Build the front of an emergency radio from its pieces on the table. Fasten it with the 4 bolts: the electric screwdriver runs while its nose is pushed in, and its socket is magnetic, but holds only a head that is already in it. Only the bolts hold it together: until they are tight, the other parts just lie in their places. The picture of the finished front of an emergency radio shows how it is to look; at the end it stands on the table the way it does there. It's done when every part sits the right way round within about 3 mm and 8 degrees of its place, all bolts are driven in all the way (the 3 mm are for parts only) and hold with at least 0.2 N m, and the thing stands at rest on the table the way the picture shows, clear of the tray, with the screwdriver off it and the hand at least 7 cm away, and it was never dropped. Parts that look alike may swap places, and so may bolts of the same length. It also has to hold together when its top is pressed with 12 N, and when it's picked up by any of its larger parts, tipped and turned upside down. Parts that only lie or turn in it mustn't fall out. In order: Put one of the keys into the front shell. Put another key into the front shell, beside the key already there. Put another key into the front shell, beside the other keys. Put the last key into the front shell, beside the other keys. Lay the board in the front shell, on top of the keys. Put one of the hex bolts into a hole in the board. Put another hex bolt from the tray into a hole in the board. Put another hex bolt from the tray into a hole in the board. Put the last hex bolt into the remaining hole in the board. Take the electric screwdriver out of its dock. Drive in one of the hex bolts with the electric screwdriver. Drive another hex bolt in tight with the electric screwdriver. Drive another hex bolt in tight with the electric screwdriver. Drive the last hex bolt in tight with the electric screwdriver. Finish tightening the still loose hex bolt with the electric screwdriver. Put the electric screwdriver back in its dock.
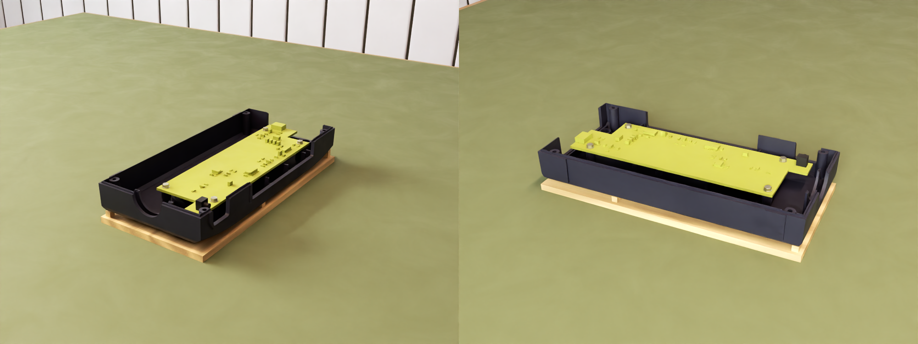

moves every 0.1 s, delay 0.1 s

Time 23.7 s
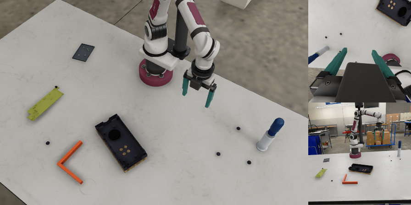C556 R532700387499600499418499557080

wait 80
R501502499500499500460
R503506498500497500460
R507513496500493500460
R511521492500488500500
R516529489500484500472
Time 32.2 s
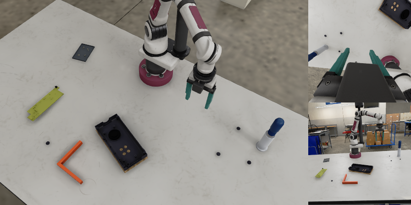C556 R534704386498600500414499551057

R520536487500480500500
R521541485499478500500
R520542484499478499500
R521541484499478499500
R521541484500478499500
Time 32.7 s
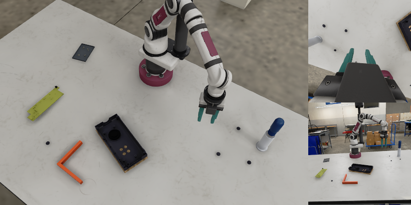C556 R547727377498600499401498511036

R521542484499478499500
R522542484499478499500
R522541484499478499500
R521540485499479499500
R518536487499482499500
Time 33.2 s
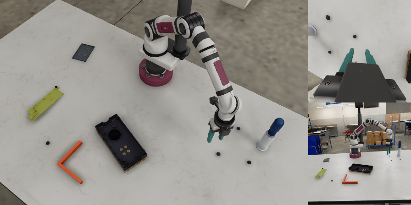C556 R558747370499600500403499475036

R513528489499487498500
R508521492499491498500
R504516496
R502511499
R501505499499500500500
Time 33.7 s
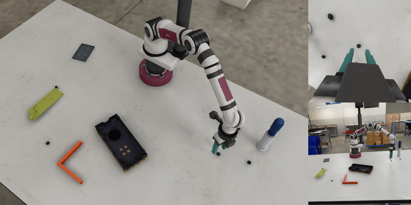C556 R564760366500600499409500458036

hold
hold
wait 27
R500500500501501499492
R500500500502504498500
R500501501505509497500
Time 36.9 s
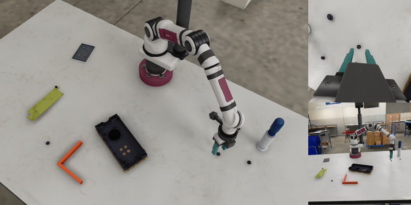C556 R564761366501600499409500458036

R500502502509515495500
R500503502512520494500
R501502502515524493500
R501502502516527492500
R501502502517527492500
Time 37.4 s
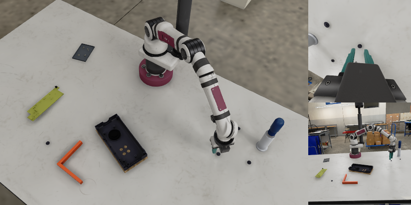C556 R563762366511598515402513489028

R501502501518526492500
R502501501518526492500
R502501501517525492500
R502501500517524491500
R502501499517524491500
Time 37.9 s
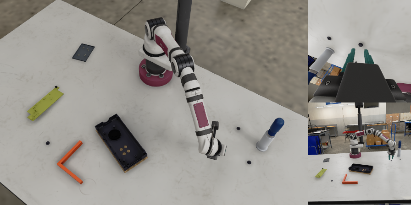C556 R562764367537587534412521542028

R502500498516524491500
R502499499516523490500
R501499499516522490500
R501500498516521490500
R501500497516520489500
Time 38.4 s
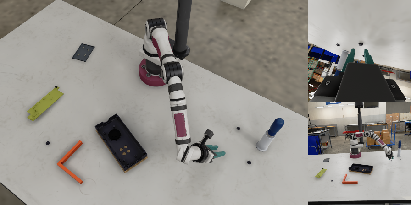C556 R563765368566567535443514581028

R500500497515518489500
R500501498513515491500
R500503498509510494500
R500509499505505496500
R501512500502503498500
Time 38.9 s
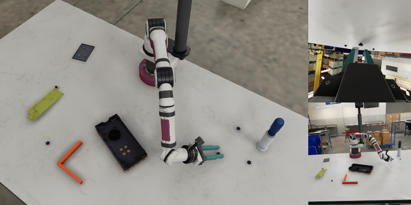C556 R563766368585546527470499595028

R501511501501501499500
R500508501
hold
R500501500500500501472
hold
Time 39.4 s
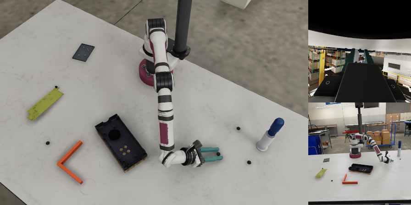C556 R563770368586543526472497596028

hold
R500501501500500500500
hold
hold
hold
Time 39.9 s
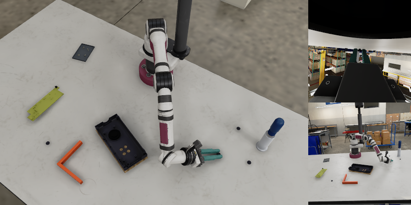C556 R563770368586543526473497596015

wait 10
R500500501
R500495501
R498489501500500502500
R493487503501500504500
R486489506503500508500
R476496511505501515500
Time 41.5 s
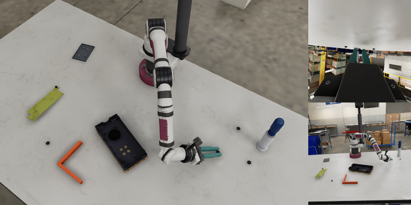C556 R561766369584547526473495596015

R465502515507501522500
R455504519508502528500
R449505522509504533500
R446505524509505535500
R446504524508505535500
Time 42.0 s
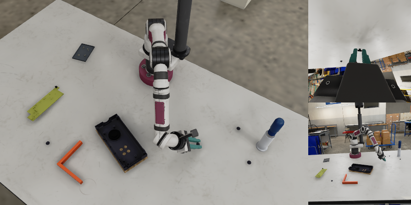C556 R539766379557577529488473596015

R445502524506506534500
R445501523504507534500
R444500523504507535500
R444499523503507535500
R446499523501508535500
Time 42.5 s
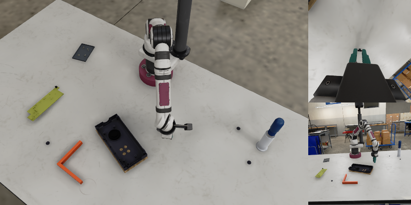C556 R510765392508594532520467592015

R447498522500508536500
R447496521498508535500
R450495520497507533500
R458495517497505528500
R468498513497503521500
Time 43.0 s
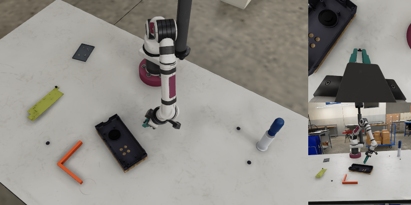C556 R484762404458585532547490588015

R481504508498502513500
R490509504499501507500
R496510501
R499508500
R500504500
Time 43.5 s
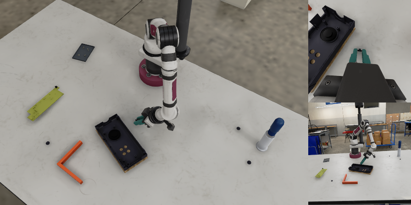C556 R477765407445577531550500587015

R500502500500500500514
R500500500500500500513
hold
hold
hold
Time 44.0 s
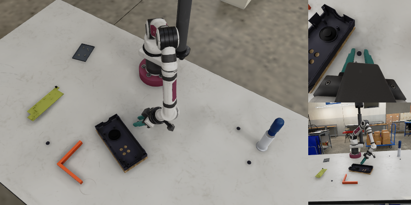C556 R477765407445578531550500587028

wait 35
R500496500
R500490500500500500508
R500488500499500499500
R500488500498500496500
R500490499496499491500
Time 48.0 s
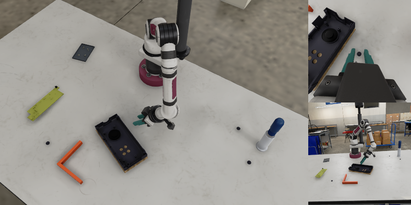C556 R477762407446578531550501587030

R500492499494498486500
R500493499491498480500
R502493500489497475500
R503494499488496474500
R504496498488497477500
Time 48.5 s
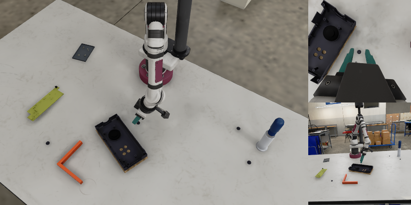C556 R477758407472594517546498589036

R503498499491498484500
R502501499494499490500
R502505500497499494500
R501508500
R501507501
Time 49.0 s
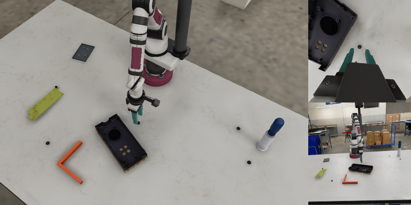C556 R477759406498600502542499591036

hold
hold
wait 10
R500501500500500500475
R499505500
R499510500
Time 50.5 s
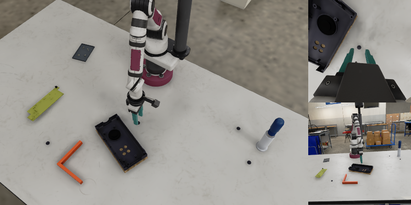C556 R478761407499600502542499591036

R499513500
R500512499
R500510499
R499509500
hold
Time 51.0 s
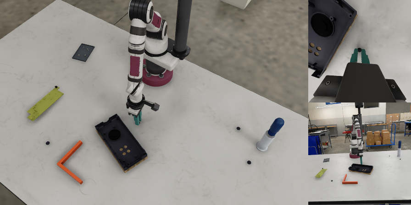C556 R477767407499600502542499591011

R500502500
R500502500500500500489
hold
hold
hold
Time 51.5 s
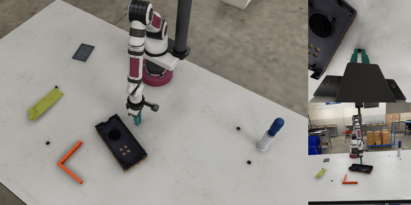C556 R477768406499600502542499591006

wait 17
R500501500
R500497500
R500491499
R499484495500497500500
R497479491500494500500
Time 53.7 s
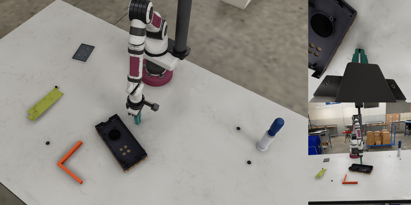C556 R477766406499600502542499591005

R493477482500487500500
R489479473500480500500
R484483464500474500500
R480487457500470500500
R479495457500472501500
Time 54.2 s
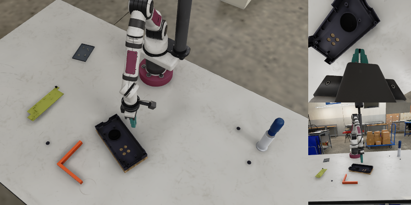C556 R471754391499600502509498600005

R481504462499476501500
R487511473498483500500
R493515483498489500500
R497516491499495501500
R500515497
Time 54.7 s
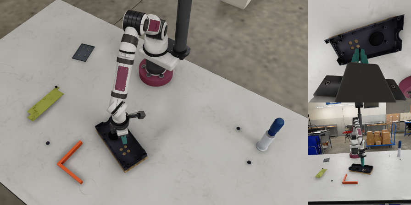C556 R464758375499600501475499597005

R500509500
hold
hold
hold
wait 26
R501503499
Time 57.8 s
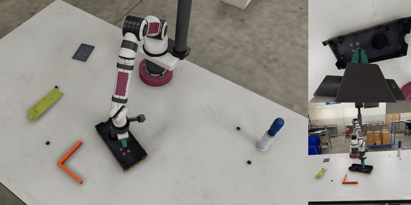C556 R464761375498600501475499597005

R501507499
R501508499
R501505499
hold
hold
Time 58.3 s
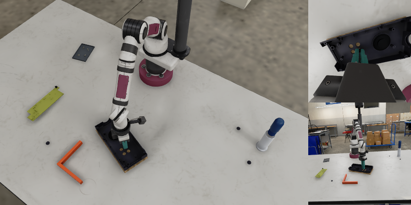C556 R464764375498600501475499597005

hold
hold
R500502501
R500505501
R500506500
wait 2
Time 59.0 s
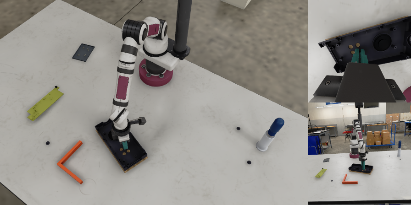C556 R464766375498600500475499597005

hold
hold
hold
R500500500
R500499500500500500514
R500499500500500500509
R500499500
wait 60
R500499500
R500494500
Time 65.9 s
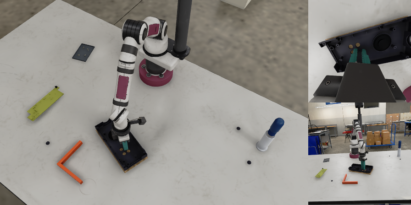C556 R464765375498600500475499597014

R500488500500500500522
R498482500
R493478501500499500500
R482483501500498501500
R471490501499497501500
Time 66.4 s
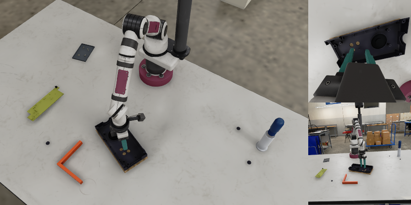C556 R463758375498600500474499597036

R459494502499495502500
R449494503499494503500
R444496503499493503500
R444499503498493504500
R444502503498494504500
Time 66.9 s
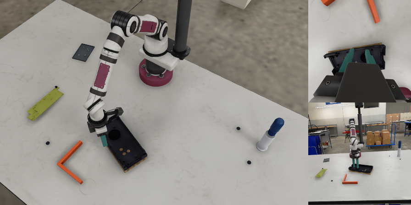C556 R441754375496600498465501594036

R443502503498494504500
R443503504499493504500
R444504504499493505500
R444505504498493505500
R444506504498493504500
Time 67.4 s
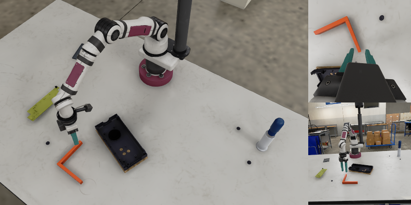C556 R411755377491599494454501589036

R446506503498494504500
R449504503499494505500
R459503502499495504500
R471504500499497503500
R484507499499498503500
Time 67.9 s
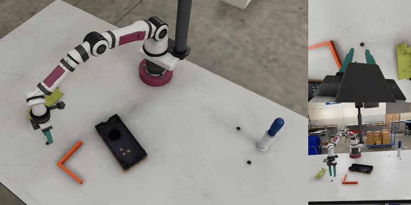C556 R384757379487599490444501583036

R492510500
R497507500
hold
hold
hold
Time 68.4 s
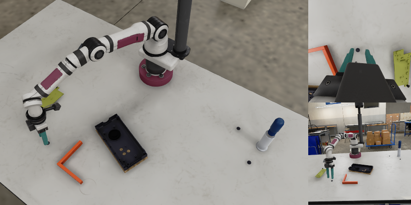C556 R380760379484598489443500582036

hold
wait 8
R500501500500500500475
R500504499
R501507498
R502509498
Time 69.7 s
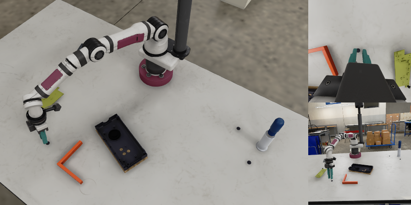C556 R380761378484598489443500582011

R502510498
R501510499
R500509500
R500507500
R500506500
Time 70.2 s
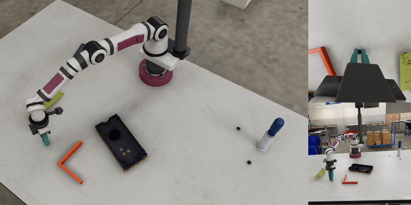C556 R381767378484598489443500582011

hold
R500503500500500500489
hold
hold
hold
hold
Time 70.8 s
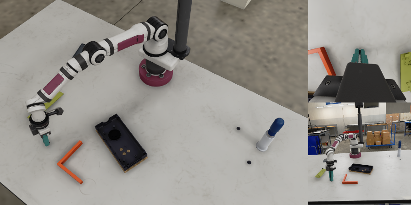C556 R381767377484598489443500582005

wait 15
R500499500
R500494500
R504487499
R509483499
R518486499
R528491498
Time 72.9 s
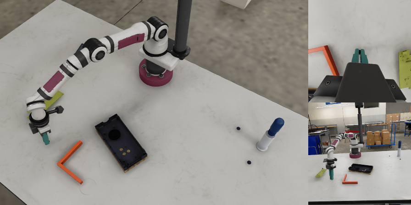C556 R382762377484598489443500582005

R538493496
R546493496
R550493496
R552493495
R553493493
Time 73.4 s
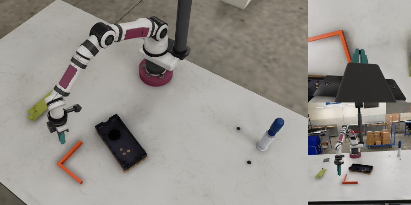C556 R406757375483598489443499582005

R553493493
R552493493
R552494494
R551496494
R551497493
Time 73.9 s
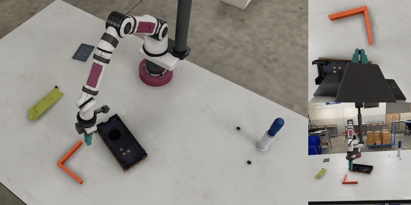C556 R431754372483598489443499582005

R552499493
R552503494
R548504494
R541505495500500498500
R530507496
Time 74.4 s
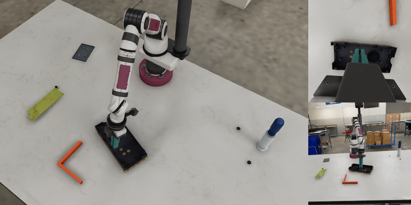C556 R460754369483598490443499582005

R520511498
R511513499
R504513500
R500508500
hold
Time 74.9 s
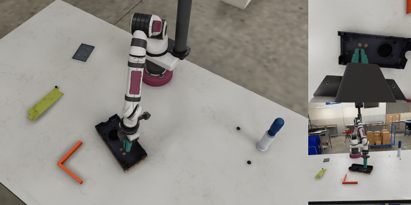C556 R467760369485598490443500582005

R500501500
hold
R500500500
hold
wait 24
R500502500
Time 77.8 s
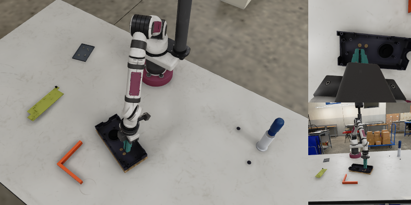C556 R467761368485598490443500582005

R500509500
R500514500
R500511500
hold
hold
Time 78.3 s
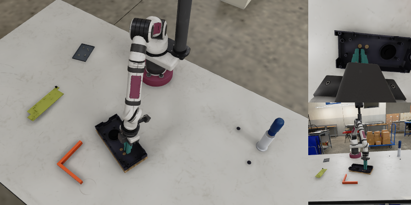C556 R467764368484598489443500582005

hold
hold
hold
hold
R500503500500500500515
R500503500500500500506
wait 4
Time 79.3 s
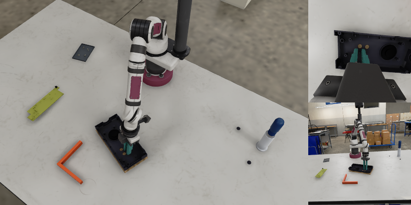C556 R467765368484598489443500582011

R500501501
hold
hold
hold
hold
hold
hold
hold
hold
R500499500
R500498500
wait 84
R500499500
R500493500
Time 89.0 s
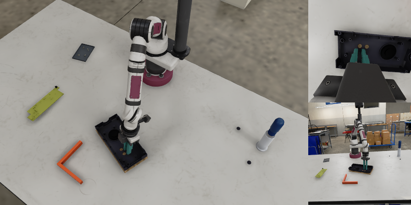C556 R467764368484598489443500582011

R500487500500500500525
R504482501500498499500
R510480503501494499500
R521486505501488499500
R532493507501481499500
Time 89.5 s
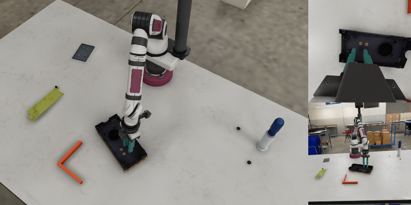C556 R469757369486598489440500580031

R543496511501475498500
R551496512501470497500
R554497512501468497500
R554498512501468497500
R555500512501468497500
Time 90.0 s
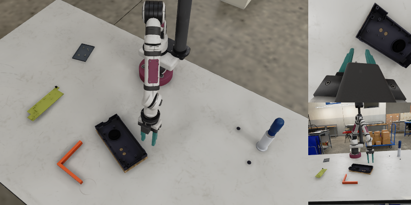C556 R493754374494599485410501543036

R556502513500469497500
R556503513499469497500
R554503513499469497500
R554502512499468497500
R555502512499468497500
